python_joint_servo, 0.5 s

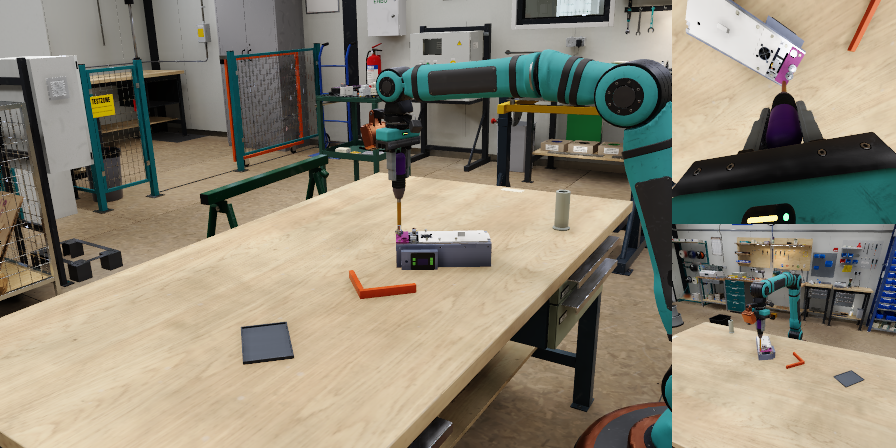R joints 14 14 81 -1 86 12, 777 -180 982, 0 0 -100, 43 90 0, 34. Base. Camera 190 1312 1361, 44 -85 -30, -89 -45 -5
arm.servo_j([0.242, 0.239, 1.408, -0.014, 1.496, 0.204])
arm.gripper.move(0.034)
base.move(0.000, 0.000, 0.000)

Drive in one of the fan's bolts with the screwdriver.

arm.servo_j([0.242, 0.239, 1.414, -0.011, 1.490, 0.203])
arm.gripper.move(0.001)
